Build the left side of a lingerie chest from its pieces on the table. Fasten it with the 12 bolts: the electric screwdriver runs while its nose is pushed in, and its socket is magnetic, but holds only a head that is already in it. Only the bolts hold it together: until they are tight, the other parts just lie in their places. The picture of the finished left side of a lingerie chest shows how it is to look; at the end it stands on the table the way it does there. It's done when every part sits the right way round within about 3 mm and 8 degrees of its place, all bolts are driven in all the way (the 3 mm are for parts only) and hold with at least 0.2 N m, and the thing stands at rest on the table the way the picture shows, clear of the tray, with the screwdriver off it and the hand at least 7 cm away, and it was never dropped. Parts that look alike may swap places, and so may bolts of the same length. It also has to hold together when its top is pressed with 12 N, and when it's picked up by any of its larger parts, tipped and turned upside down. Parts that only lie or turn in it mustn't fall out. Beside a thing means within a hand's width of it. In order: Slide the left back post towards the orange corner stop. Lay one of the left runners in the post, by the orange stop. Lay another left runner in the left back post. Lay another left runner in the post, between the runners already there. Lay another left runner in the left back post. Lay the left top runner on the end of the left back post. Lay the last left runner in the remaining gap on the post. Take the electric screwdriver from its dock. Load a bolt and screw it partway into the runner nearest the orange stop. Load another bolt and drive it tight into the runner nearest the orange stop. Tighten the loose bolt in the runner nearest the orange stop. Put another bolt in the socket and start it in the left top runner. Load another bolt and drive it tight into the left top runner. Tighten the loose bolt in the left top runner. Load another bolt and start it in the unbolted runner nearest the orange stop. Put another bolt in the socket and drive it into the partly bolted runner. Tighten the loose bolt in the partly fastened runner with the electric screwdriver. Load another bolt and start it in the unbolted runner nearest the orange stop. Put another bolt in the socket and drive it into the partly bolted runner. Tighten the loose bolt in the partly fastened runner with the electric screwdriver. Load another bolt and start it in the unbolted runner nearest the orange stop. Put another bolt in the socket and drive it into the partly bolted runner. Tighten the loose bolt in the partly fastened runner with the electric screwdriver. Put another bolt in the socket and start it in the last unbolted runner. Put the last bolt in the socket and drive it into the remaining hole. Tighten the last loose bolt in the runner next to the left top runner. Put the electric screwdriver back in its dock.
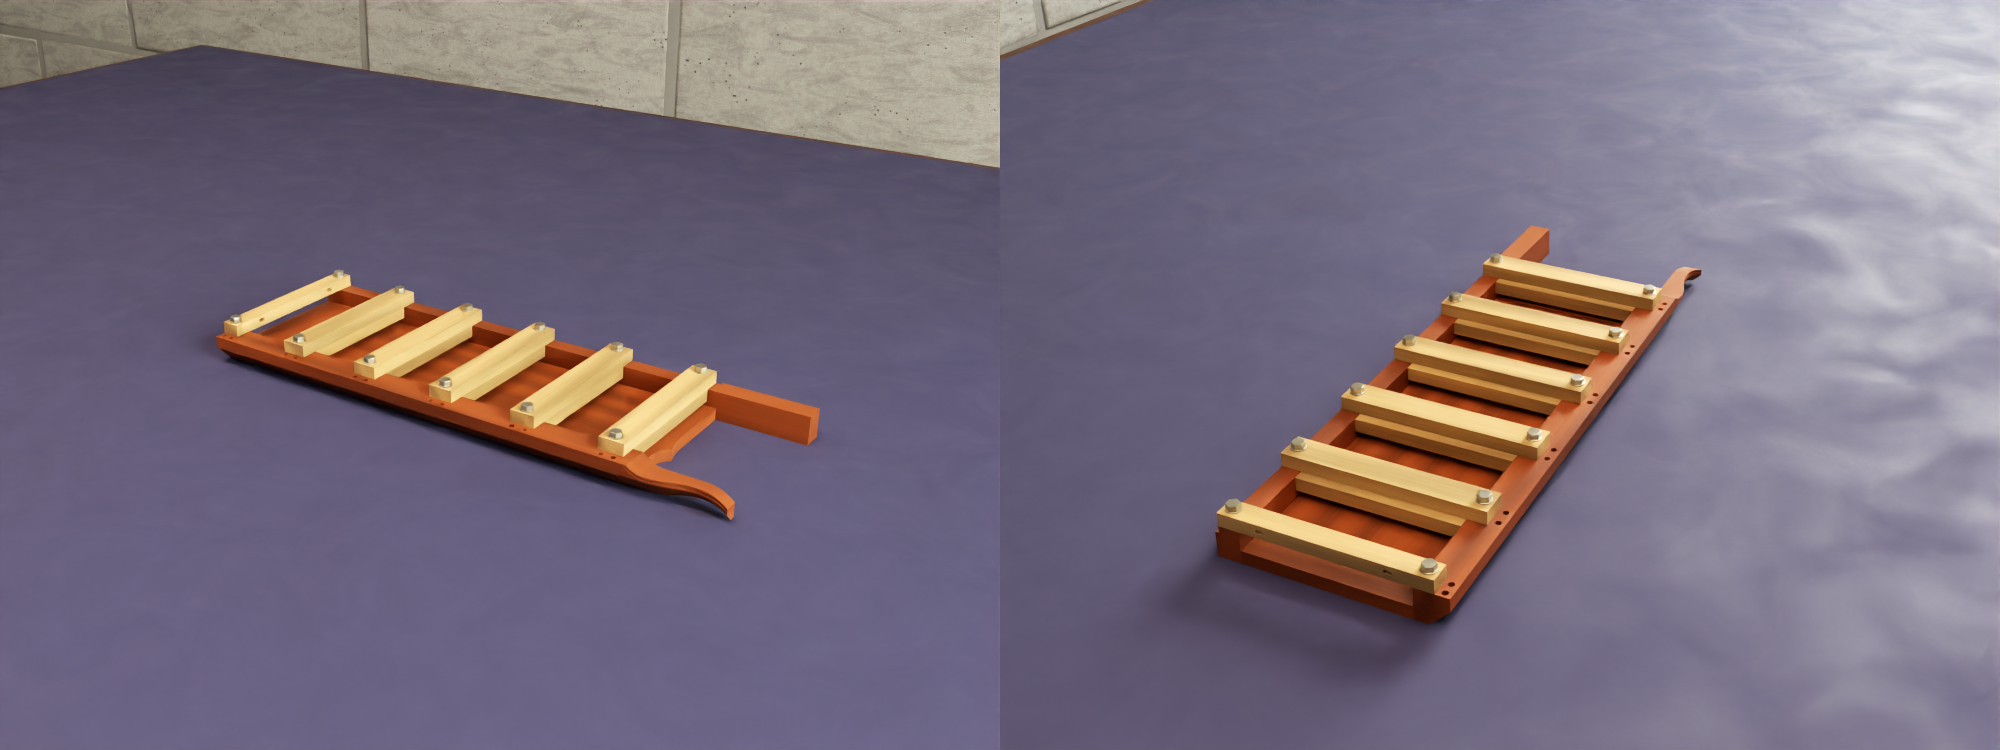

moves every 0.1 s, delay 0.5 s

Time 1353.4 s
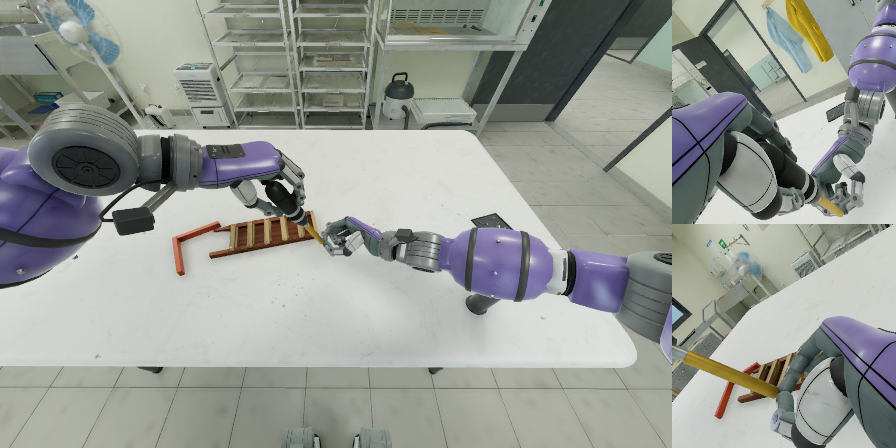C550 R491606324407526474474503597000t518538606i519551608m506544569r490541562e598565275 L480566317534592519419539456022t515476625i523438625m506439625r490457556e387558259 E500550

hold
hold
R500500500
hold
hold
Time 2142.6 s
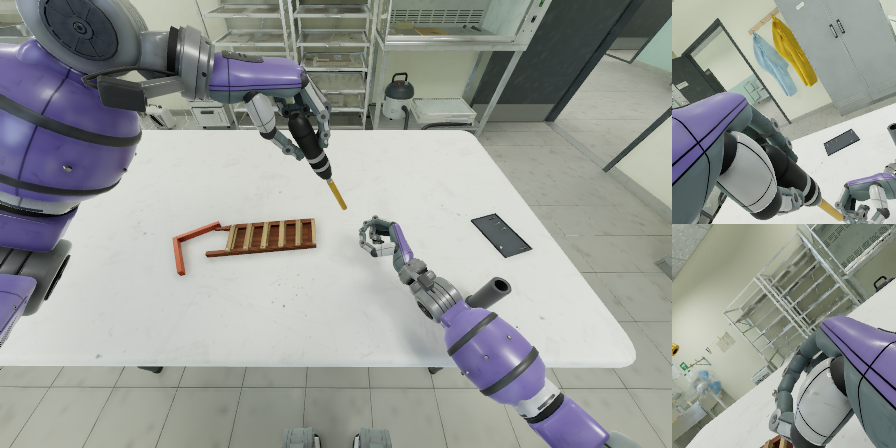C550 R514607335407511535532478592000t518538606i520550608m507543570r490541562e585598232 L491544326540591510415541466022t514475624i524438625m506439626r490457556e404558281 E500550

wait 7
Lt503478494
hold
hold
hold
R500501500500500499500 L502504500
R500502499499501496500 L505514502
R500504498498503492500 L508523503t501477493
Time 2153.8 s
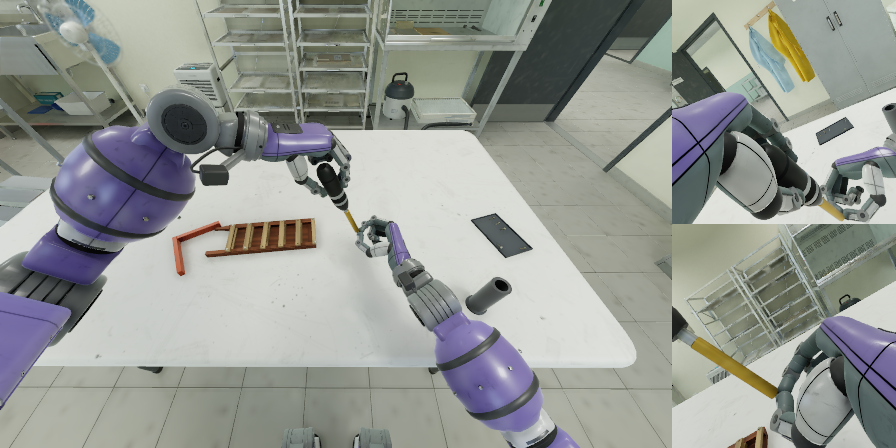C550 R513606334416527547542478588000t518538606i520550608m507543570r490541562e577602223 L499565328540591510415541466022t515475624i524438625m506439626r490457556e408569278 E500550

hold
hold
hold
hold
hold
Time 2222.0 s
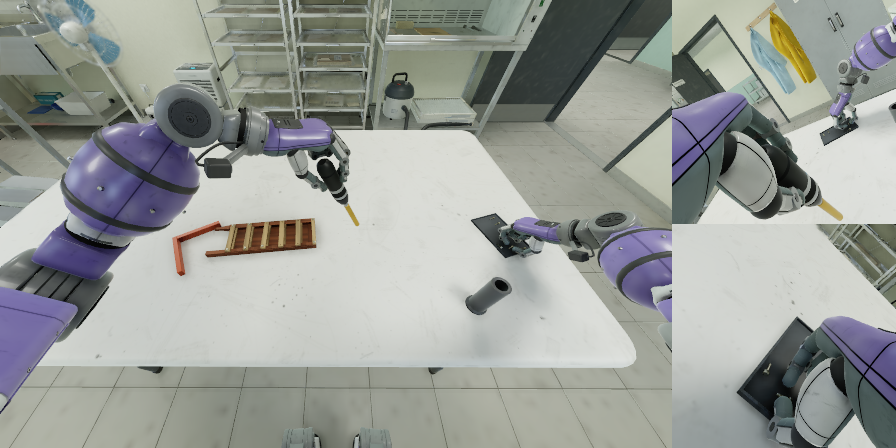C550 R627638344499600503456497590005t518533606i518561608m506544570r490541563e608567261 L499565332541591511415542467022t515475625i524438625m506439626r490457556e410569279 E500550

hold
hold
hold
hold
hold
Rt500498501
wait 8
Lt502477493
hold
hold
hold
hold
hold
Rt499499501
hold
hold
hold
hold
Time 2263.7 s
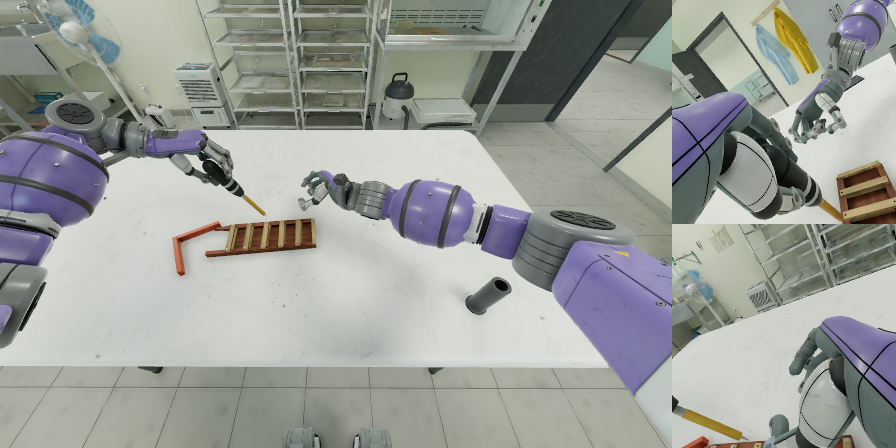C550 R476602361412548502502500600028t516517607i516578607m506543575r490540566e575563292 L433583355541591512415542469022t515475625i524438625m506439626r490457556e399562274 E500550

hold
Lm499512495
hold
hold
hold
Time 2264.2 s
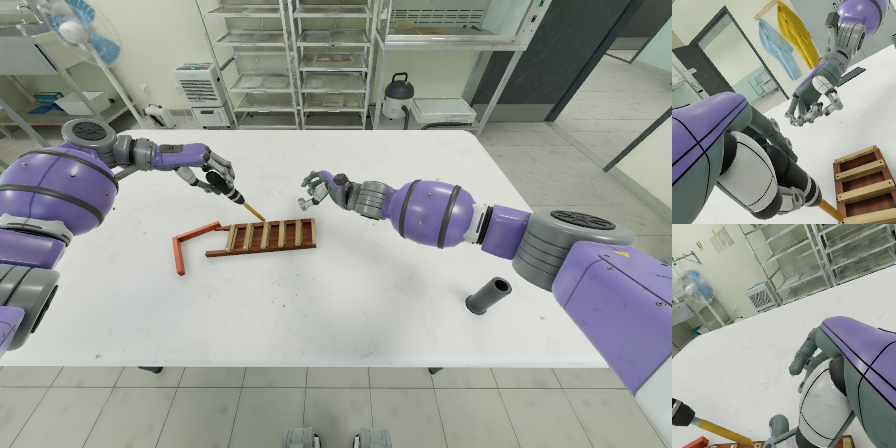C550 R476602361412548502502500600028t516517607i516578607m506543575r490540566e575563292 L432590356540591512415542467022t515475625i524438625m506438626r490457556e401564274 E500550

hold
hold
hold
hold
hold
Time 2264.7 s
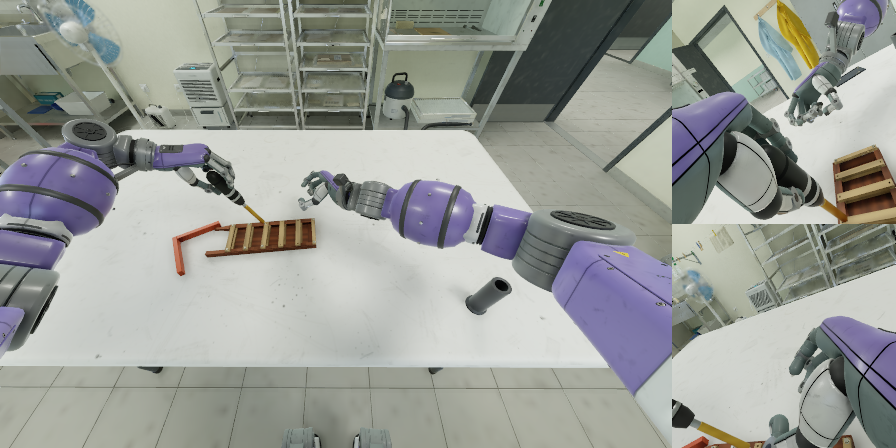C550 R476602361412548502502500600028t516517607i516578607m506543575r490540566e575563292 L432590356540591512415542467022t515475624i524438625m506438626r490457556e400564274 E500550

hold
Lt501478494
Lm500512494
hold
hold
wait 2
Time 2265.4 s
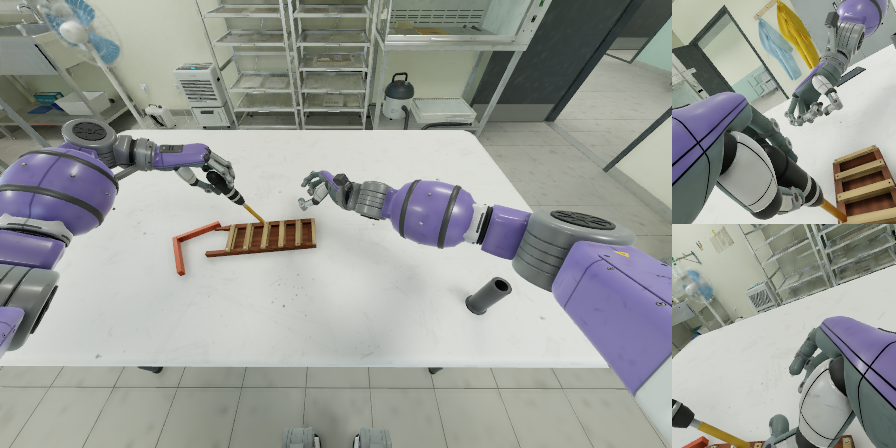C550 R476602361412548502502500600028t516517607i516578607m506543575r490540566e575563292 L432590356540591512415542467022t515475624i524438625m506438626r490457556e400564274 E500550

Lt501477493
hold
hold
hold
hold
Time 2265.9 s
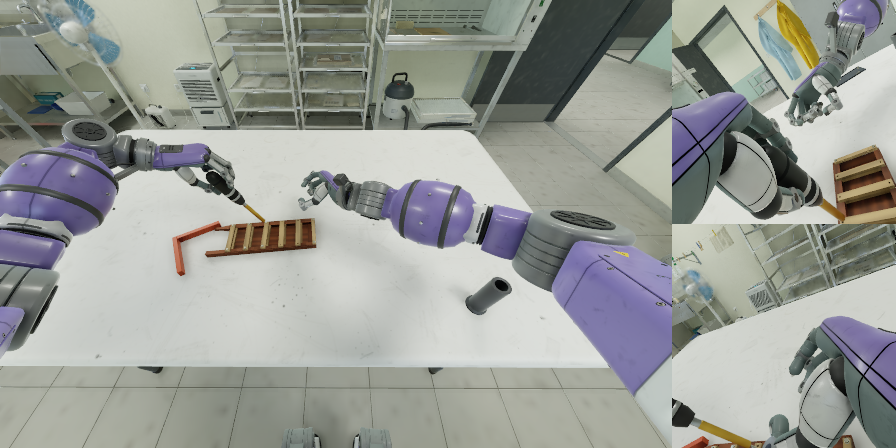C550 R476602361412548502502500600028t516517607i516578607m506543575r490540566e575563292 L432590356540591512415542467022t515475625i524438625m506439626r490457556e400564274 E500550

hold
hold
hold
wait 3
Lt502478494
hold
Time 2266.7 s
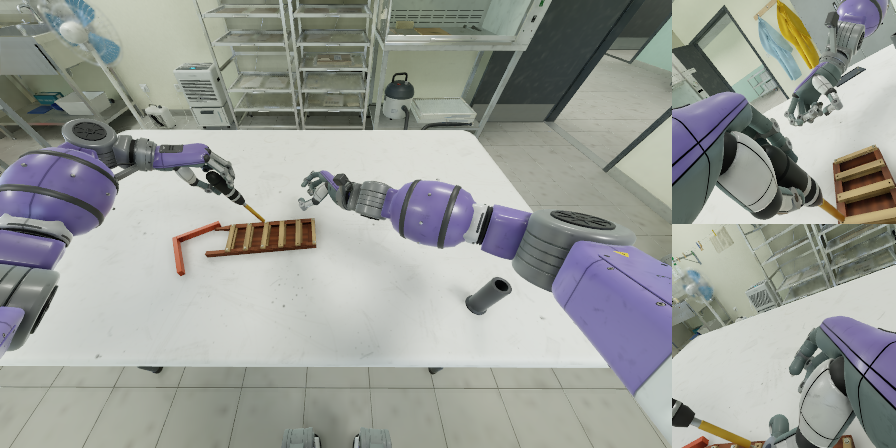C550 R476602361412548502502500600028t516517607i516578607m506543575r490540566e575563292 L432590356540591512415542467022t515475625i524438625m506439626r490457556e400564274 E500550

hold
hold
Lt501477493
hold
hold
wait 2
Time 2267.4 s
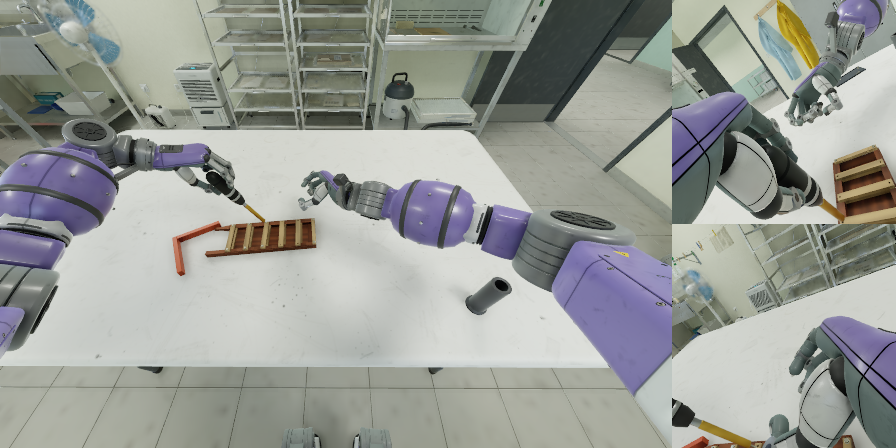C550 R476602361412548502502500600028t516517607i516578607m506543575r490540566e575563292 L432590356540591512415542467022t515475625i524438625m506439626r490457556e400564274 E500550

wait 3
L499499500
L499499501
L499500502
L499500502
L498500501
L498500501
L499502501
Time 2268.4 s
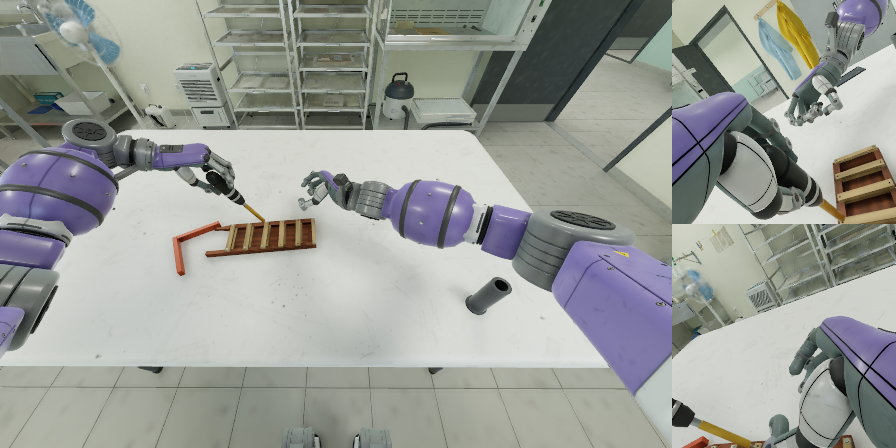C550 R476602361412548502502500600028t516517607i516578607m506543575r490540566e575563292 L432590356540591512415542467022t515475625i524438625m506439626r490457556e401564274 E500550

L500502501
L500502500
hold
hold
hold
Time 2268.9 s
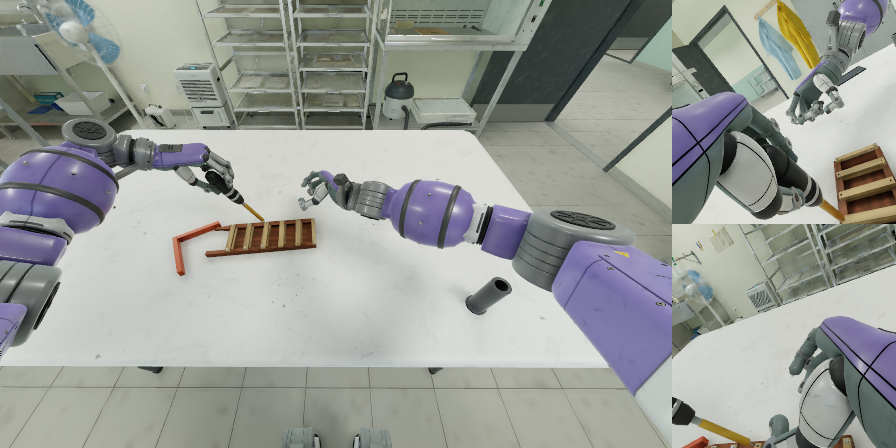C550 R476602361412548502502500600028t516517607i516578607m506543575r490540566e575563292 L431590357540591512415542467022t515475625i524438625m506439626r490457556e401564275 E500550

hold
hold
hold
hold
hold
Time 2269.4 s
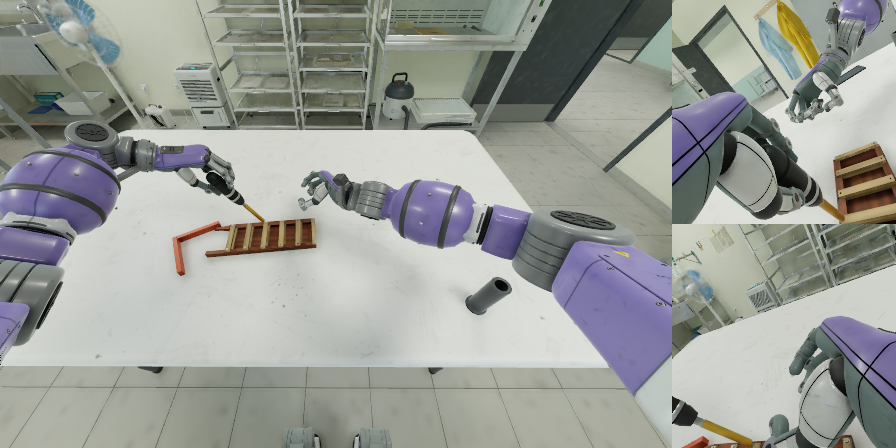C550 R476602361412548502502500600028t516517607i516578607m506543575r490540566e575563292 L431591357540591512415542467022t515475625i524438625m506439626r490457556e401564275 E500550

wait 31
L501499500499500501500
L508496503498500505500
L515494506497500510500
L520493507496500512500
L521495506495500512500
L521496507495500512500
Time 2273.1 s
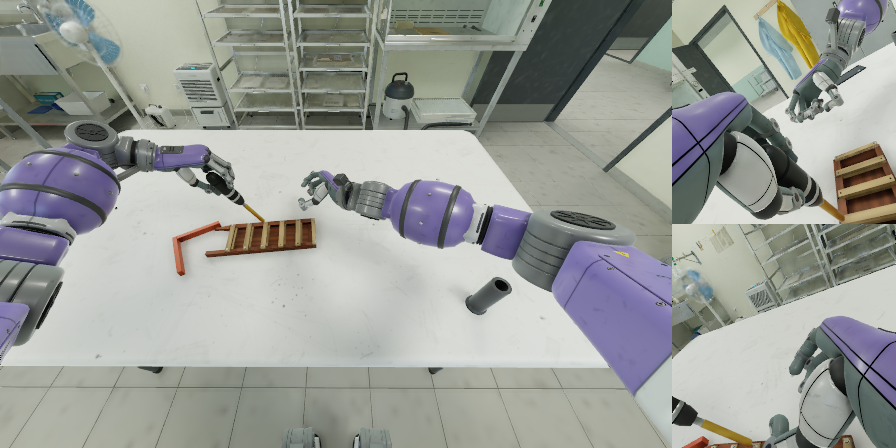C550 R476602361412548502502500600028t516517607i516578607m506543575r490540566e575563292 L431591357540591512415542467022t515475625i524438625m506439626r490457556e401564275 E500550

L521496508496500513500
L520498508496500513500
L518499507496500511500e511489514
L511500504
hold
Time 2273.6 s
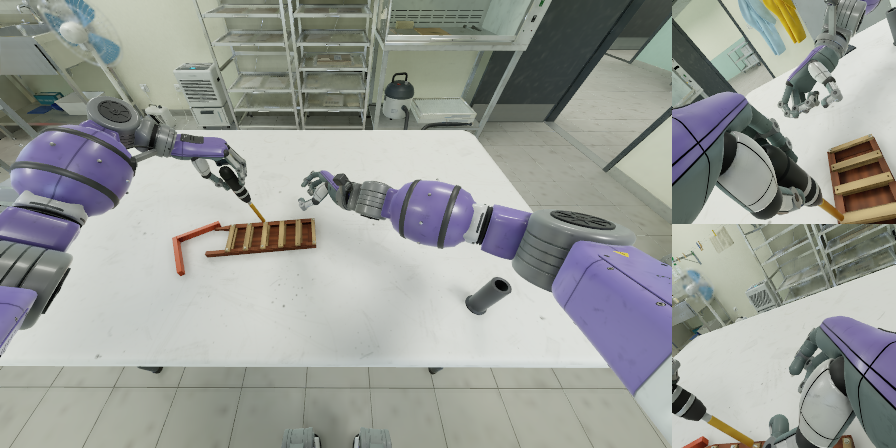C550 R476602361412548502502500600028t516517607i516578607m506543575r490540566e575563292 L440589360521598505409522465022t515475625i524438625m506439626r490457556e405560280 E500550

L500499500500500500500
hold
R500500500 L500499500
hold
hold
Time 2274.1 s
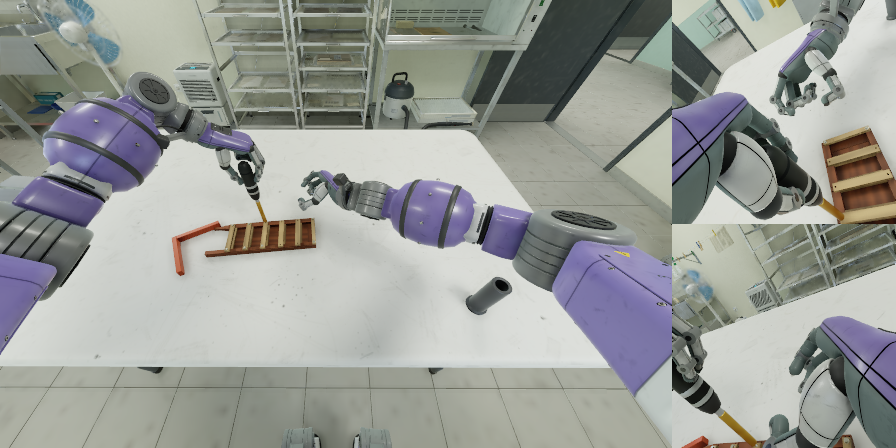C550 R476604360412548502502500600028t516517607i516578607m506543575r490540566e576565290 L447591361507600499407506464022t515475625i524438625m506439626r490457556e409558285 E500550

hold
hold
hold
hold
hold
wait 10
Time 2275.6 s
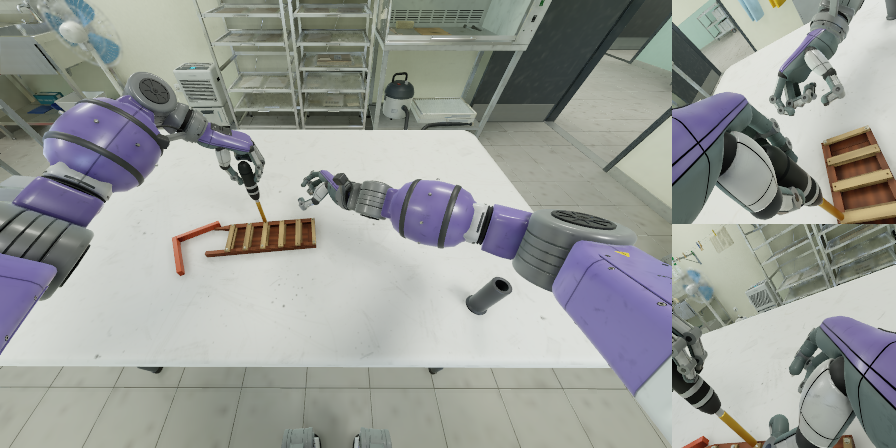C550 R476601361412548502502500600028t516517607i516578607m506543575r490540566e576563292 L446589362507600499407506464022t515475625i524438625m506439626r490457556e409556286 E500550

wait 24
L500501501
L500503501
hold
hold
hold
hold
hold
hold
L500501500
hold
hold
hold
hold
hold
hold
hold
hold
hold
hold
hold
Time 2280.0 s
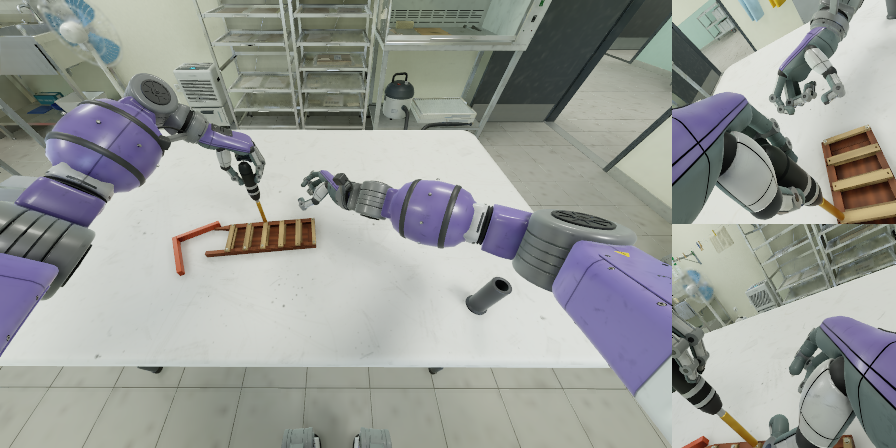C550 R476601361412548502502500600028t516517607i516578607m506543575r490540566e575563292 L446589363507600499407506464022t515475625i524438625m506439626r490457556e409556286 E500550

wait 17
L500499500
L500497500
hold
L499497500
hold
hold
L500500501
L500502501
hold
hold
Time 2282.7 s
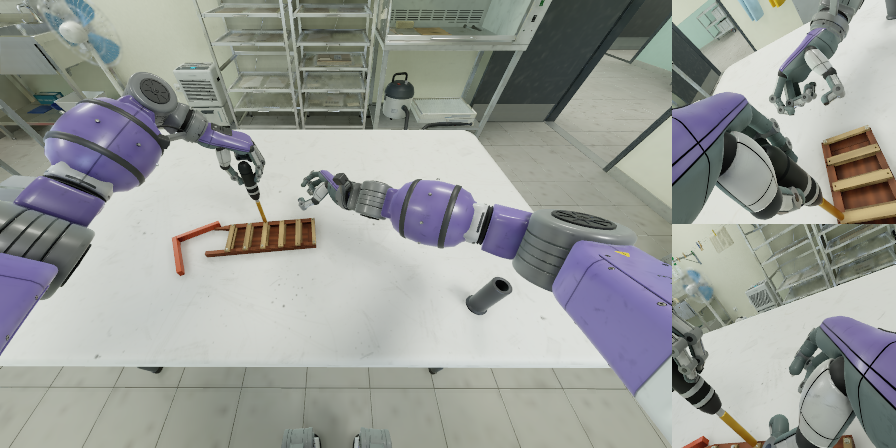C550 R476604360412548502502500600028t516517607i516578607m506543575r490540566e576565290 L447591362506600499407506465022t515475625i524438625m506439626r490457556e410558285 E500550

hold
hold
hold
hold
hold
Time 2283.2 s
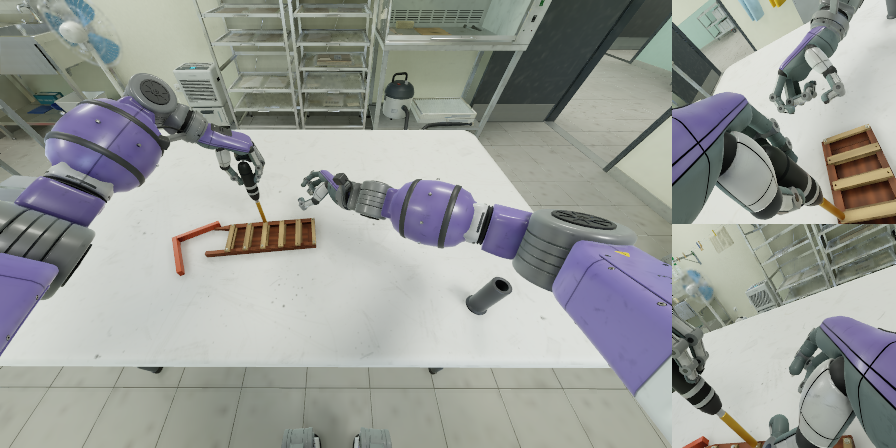C550 R476601361412548502502500600028t516517607i516578607m506543575r490540566e576563292 L446589363507600499407506464022t515475625i524438625m506439626r490457556e409556286 E500550

L500500500
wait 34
L500501499
hold
hold
L500501500
hold
hold
hold
hold
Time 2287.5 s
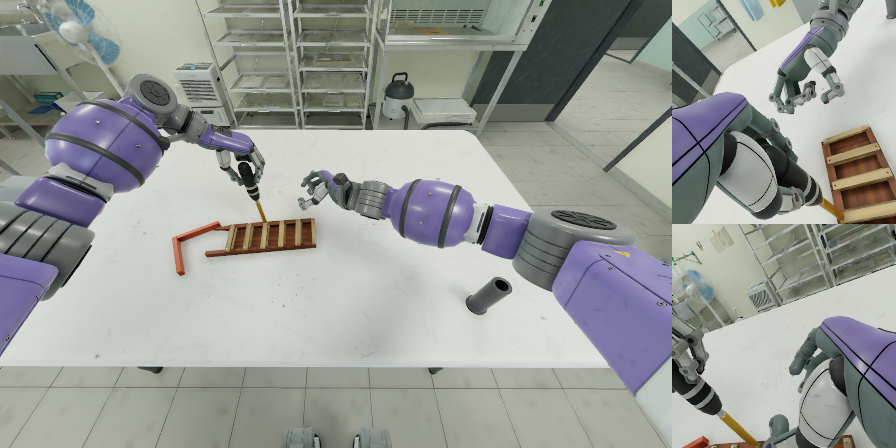C550 R476601361412548502502500600028t516517607i516578607m506543575r490540566e576563292 L446590363507600499407506464022t515475625i524438625m506439626r490457556e409556286 E500550

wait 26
L500503500
L501504500
L500505500
L500505500
hold
L500505500
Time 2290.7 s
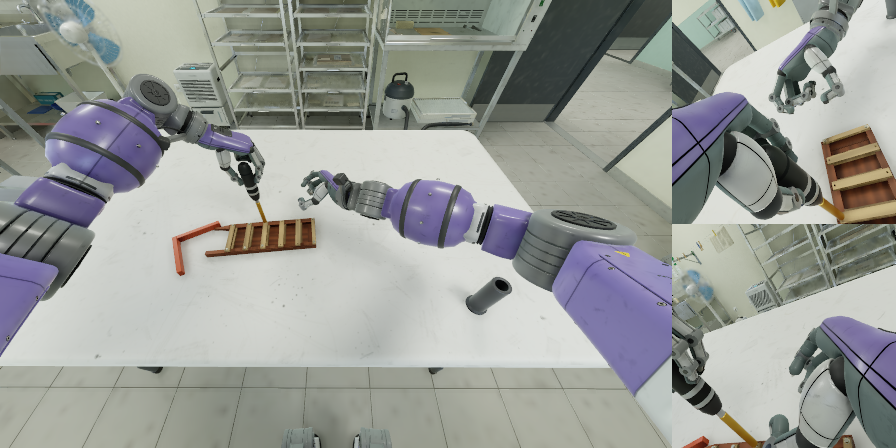C550 R476601361412548502502500600028t516517607i516578607m506543575r490540566e576563292 L446590363507600499407506464022t515475625i524438625m506439626r490457556e409556286 E500550

hold
hold
hold
L500503500
L500501500
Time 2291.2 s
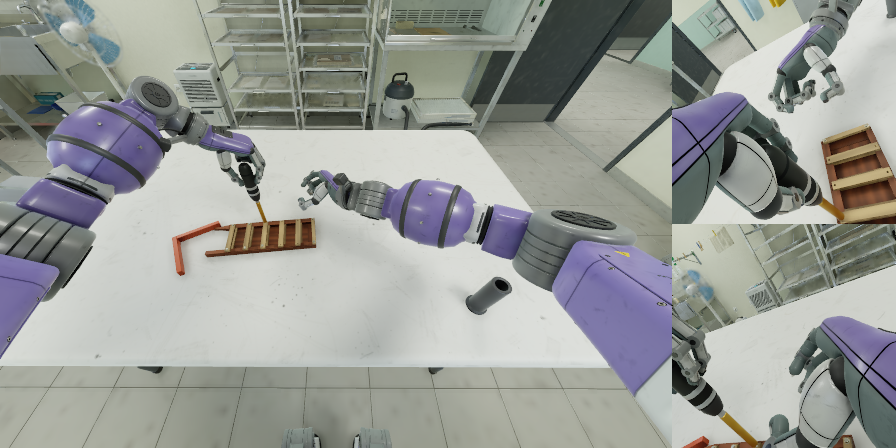C550 R476601361412548502502500600028t516517607i516578607m506543575r490540566e575563292 L446590363507600500407506464021t515475624i524438625m506439626r490457556e409556286 E500550

L500499500
hold
hold
hold
hold
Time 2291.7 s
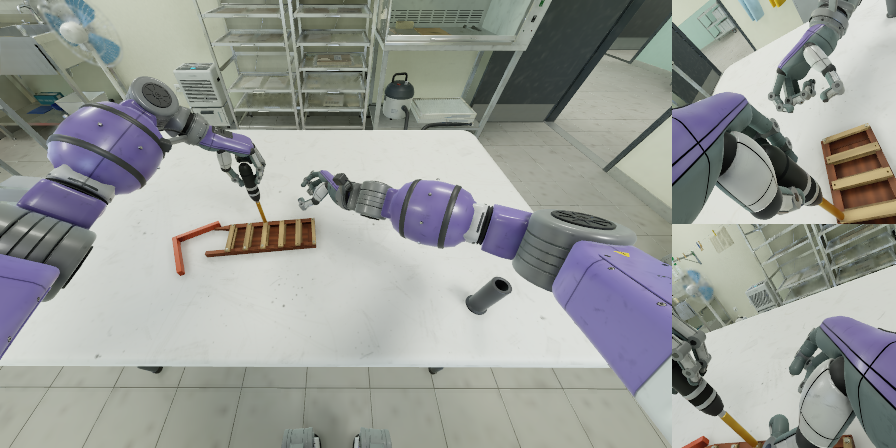C550 R476601361412548502502500600028t516517607i516578607m506543575r490540566e575563292 L446590363507600500407506464021t515475624i524438625m506439626r490457556e409556286 E500550

hold
hold
R500500500
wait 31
R497500501
R487501502
R475500503
R462500504499500499500 L500501500
R456499504
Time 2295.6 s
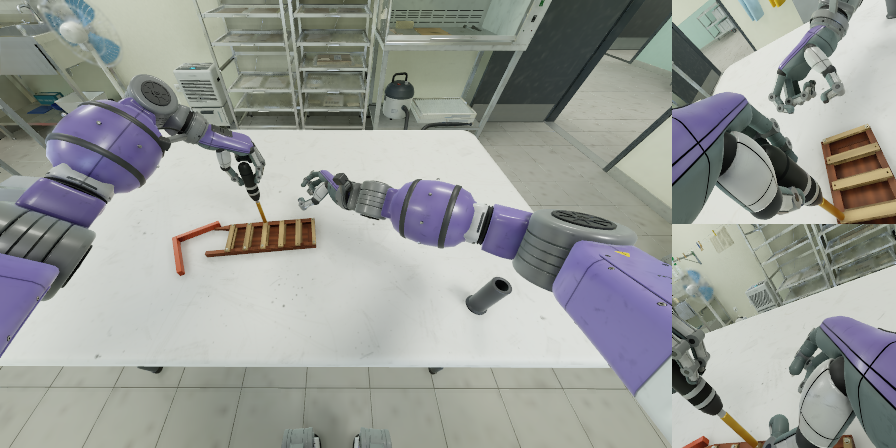C550 R476601361412548502502500600028t516517607i516578607m506543575r490540566e576563292 L446590363506600500407506464021t515475624i524438625m506439626r490457556e409556286 E500550

R455500504e458502507
R459501503500501500500
R466501501
R472501500t501503500i501496500
R480500500i500497499m500500499
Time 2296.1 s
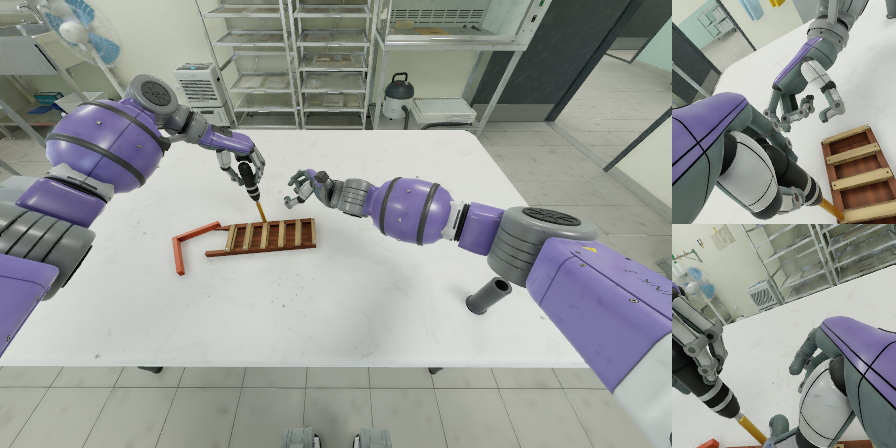C550 R462601363413549501501501600028t516517607i516578607m506543575r490540566e563564295 L446590363506600499407506464022t515475624i524438625m506439626r490457556e409556286 E500550

R485499499t501511498i502490497m500500497r500500498e486498501
R493500500t501518495i502484494r500500497
Rt501517495i502485495m500500497r500500497
Rt501495501i499506503m500500502r500500502
Rt500498500i500499502r500500502 Lm499513494
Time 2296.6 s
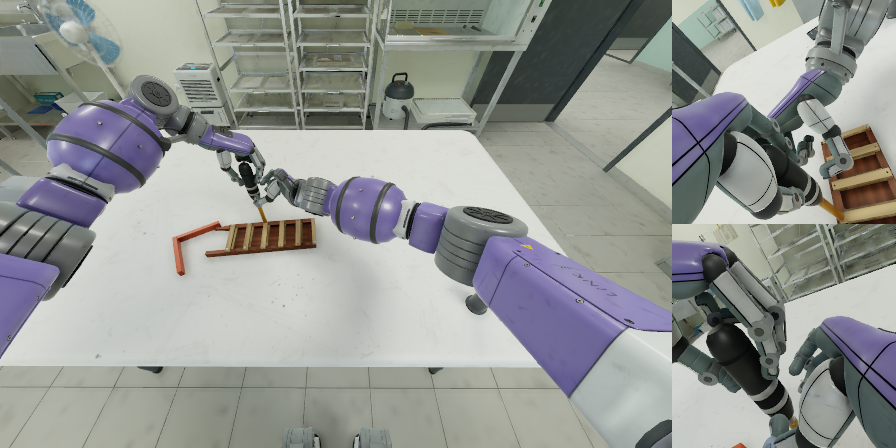C550 R445602363413549501502501600025t516519607i516575607m506543574r490540566e547565296 L446590363506600499407506464022t515475624i524438625m506439626r490457556e410556286 E500550

Rt500506498i501492499m500500499r500500499
Rt501517494i503481492m500500497 Lm500513494
Rt501518494i503483492r500500497
R500500500t502520492i504481491m500500497r500500497
Rt502521491m500500497 Li498508497
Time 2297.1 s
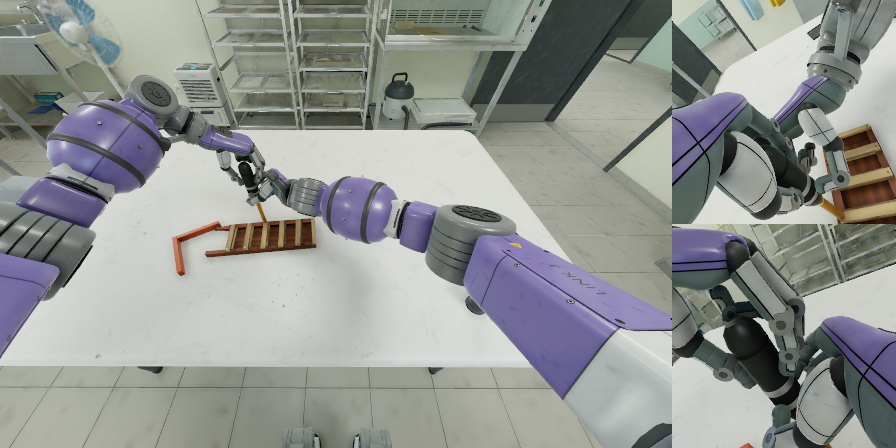C550 R443602363413549502502501600018t517523606i517569607m506543572r490540565e545565296 L446590363506600500407506464022t514475624i524438625m506438626r490457556e409556286 E500550

Rm500500497r500500497
Rm500500497r500501497
Rm500500497 Lt503478494
Rm500500497r500501497
Rm500501498r500501498 Li499508498
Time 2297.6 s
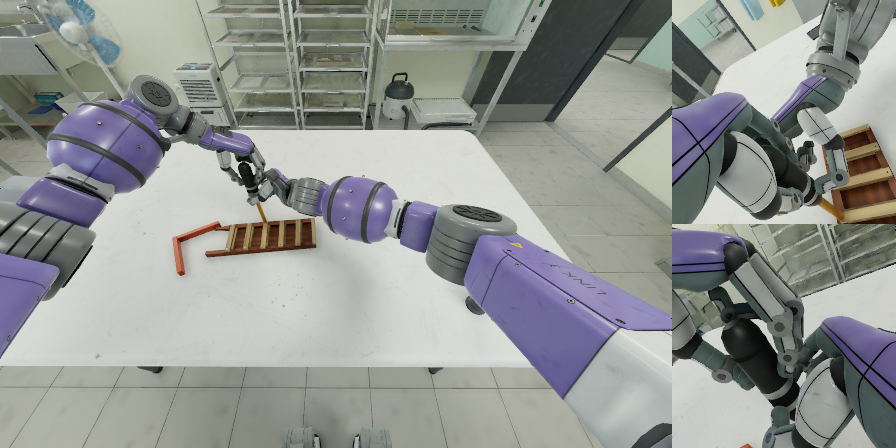C550 R443601363413549502502500600014t517525607i518565607m506543569r490541561e546565296 L446590363506600500407506464022t514475624i524438625m507438625r490457556e409556286 E500550

hold
Rm500501499r500501499
Lt504477493
hold
hold
hold
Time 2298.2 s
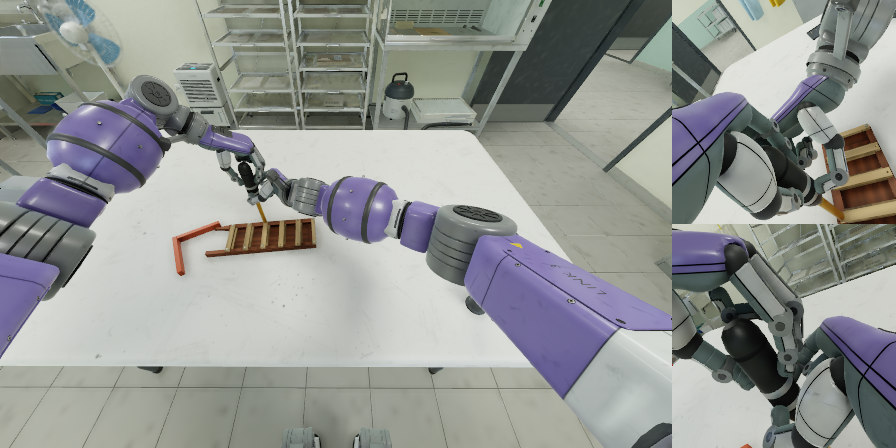C550 R443601363413549502502500600015t517525607i518565607m506545563r490543556e546565296 L446590363506600500407506464022t514475624i524438625m507439625r490457556e409556286 E500550

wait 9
Lt504477493
hold
hold
hold
hold
hold
Lt505477493
hold
hold
hold
hold
hold
R499502501 L501503500
R499505501 L501504500
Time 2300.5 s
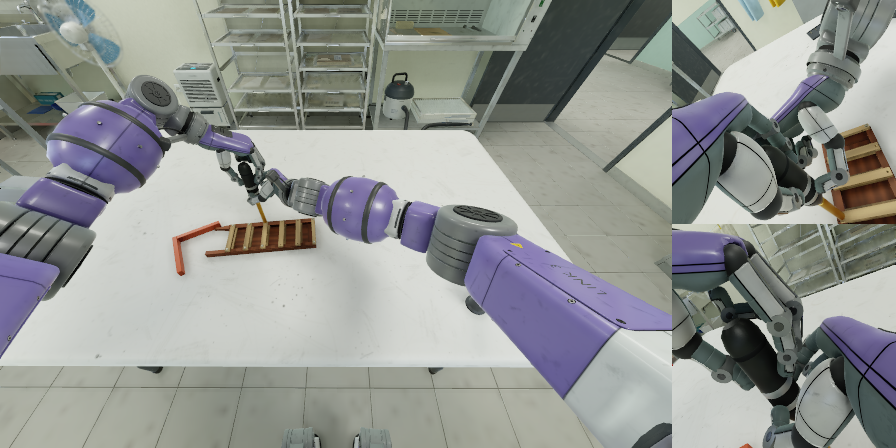C550 R443601363413549502502500600015t517525607i518565607m506545563r490543556e546565296 L446590363506600500407506464022t515475624i524438625m507439625r490457556e409556286 E500550

R498508501 L501505500
R498509500 L501505500
R498508500 L501504499
L501504499
hold
R499508501
hold
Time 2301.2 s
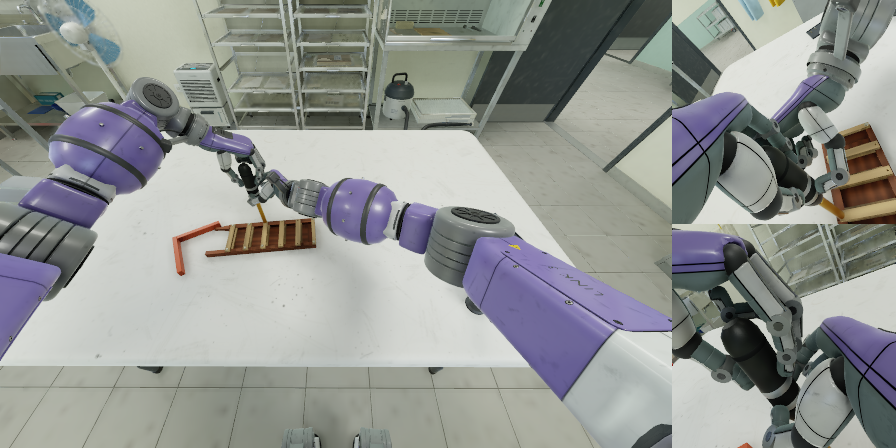C550 R443603363413549502502500600015t518525607i518565607m506545563r490543556e545566296 L445591363506600500407506464022t515476624i524438625m507439625r490457556e410556286 E500550

hold
L502504500
hold
hold
hold
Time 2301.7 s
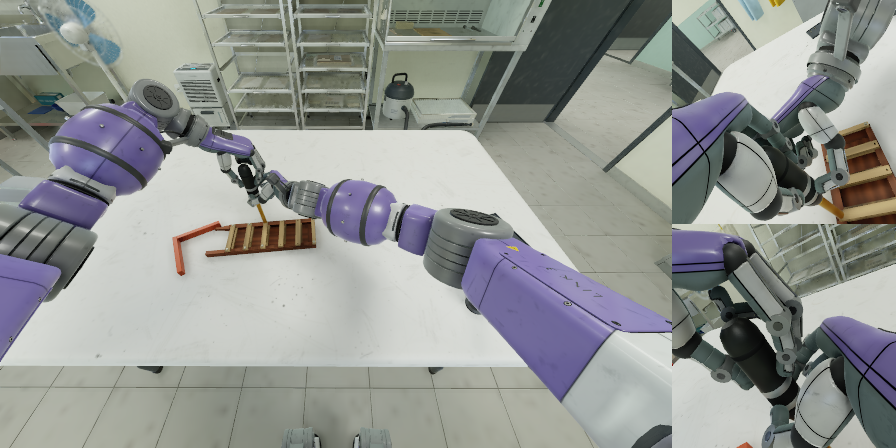C550 R443603363413548502502500600015t518525607i518565607m506545563r490543556e545566296 L445591363506600500407506464022t515476624i524439625m507439625r490457556e410557286 E500550

R499507501 L501504499
hold
R499507501
R499508501 L501504500
hold
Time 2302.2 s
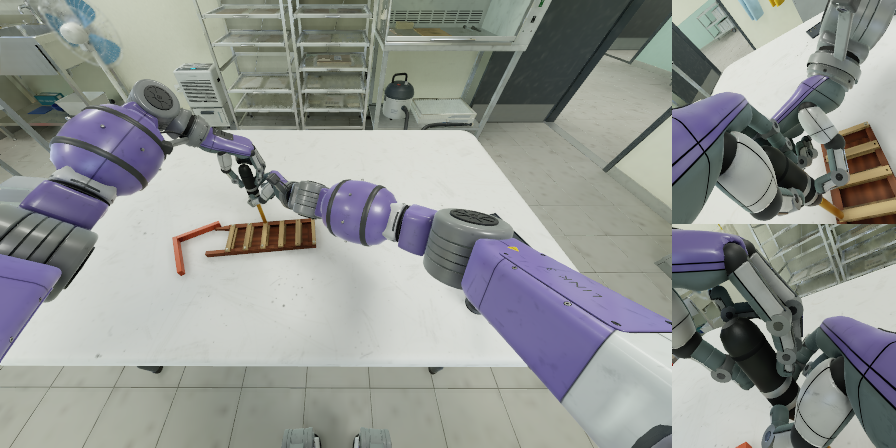C550 R443603363413549502502500600015t518525607i518565607m506545563r490543556e545566296 L445592363506600500407506464022t515476624i524439625m507439625r490457556e410557286 E500550

R499508501 Lt506477494
hold
R499508501
L501504500t506476493
R499508501 Lm499512495
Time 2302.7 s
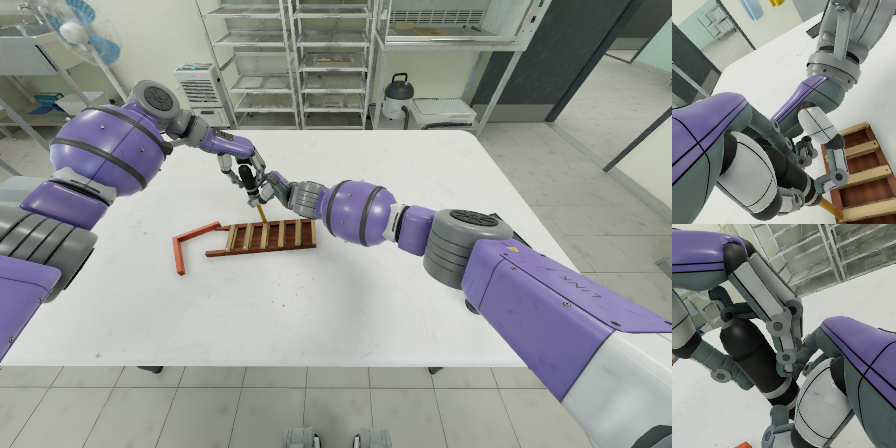C550 R443603363413548502502500600015t518525607i518565607m506545563r490543556e545566296 L445592363506600500407506464022t515476624i524439625m507439625r490457556e409557286 E500550

L501504500
hold
hold
hold
hold
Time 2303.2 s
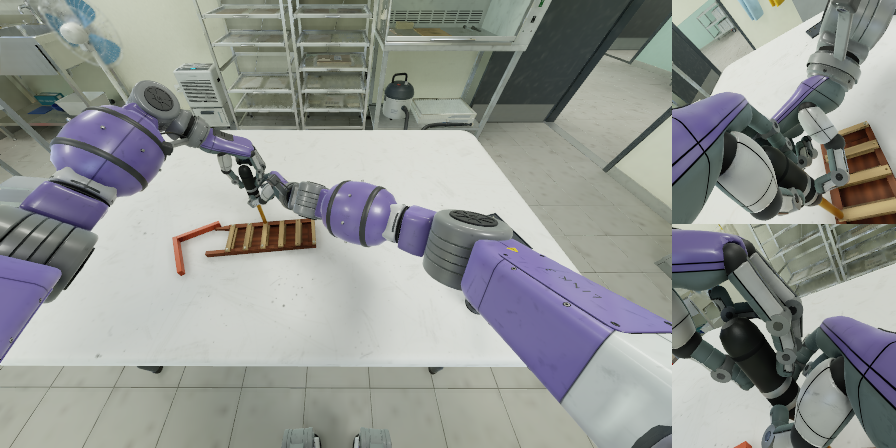C550 R443603363413549502502500600015t518525607i518565607m506545563r490543556e545566296 L445592363506600500407506464022t515476624i524439625m507439625r490457556e409557286 E500550

hold
hold
hold
R499506501 L501501500
R499504501 L501499499
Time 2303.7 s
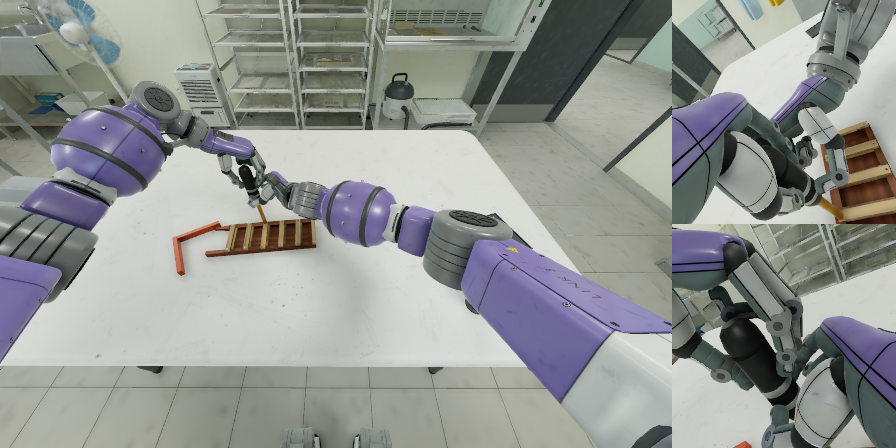C550 R443604363413549502502500600015t518525607i518565607m506545563r490543556e545566295 L445592363506600500407506464022t515476624i524439625m506439625r490457556e409557286 E500550

R500502503t502519492i503480489 L501498499t500477493i499509497m499510496
R500501502i503481490 L501497499
L502497500
hold
L501499500t502477493m501510495
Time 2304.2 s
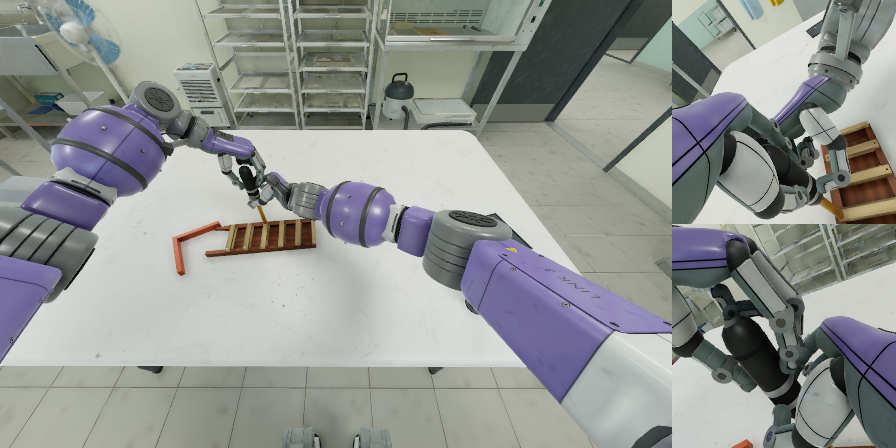C550 R443604363413549501502500600014t518526606i518565607m506545563r490543556e545566295 L445592363506600500407506464021t519475624i524437625m506440625r490457556e409557286 E500550

Lt501477493
Rt500520490
Lm500511495
hold
L501499499500500500500
